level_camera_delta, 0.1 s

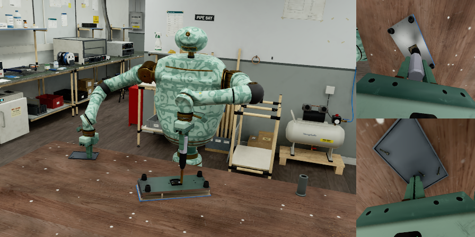R -449 740 1665, 0 100 0, 40 0 92, 2. L 51 526 1340, 1 100 0, -44 0 -90, 29. Base. Camera 1515, 2 29 96, 100 -5 0

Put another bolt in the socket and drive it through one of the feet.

R500501500500500500498 L500504500500500501490 B500500500
